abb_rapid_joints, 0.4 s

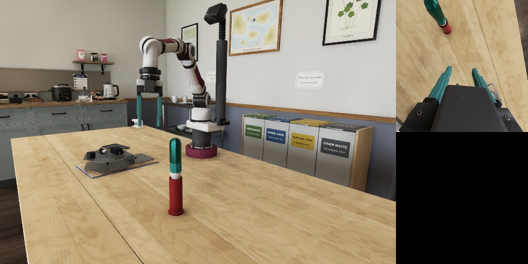R joints -32 38 61 -25 87 -54, 440 280 248, 10 8 -99, 87 -49 5, 50. Camera 809 1027 377, -60 -78 -19, -80 61 1
MoveAbsJ [-32.2,38.4,61.2,-24.7,86.8,-54.0], vmax, fine, tool0;
g_MoveTo 50.1;

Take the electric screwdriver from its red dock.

MoveAbsJ [-40.2,45.4,47.2,-24.6,85.0,-35.5], vmax, fine, tool0;
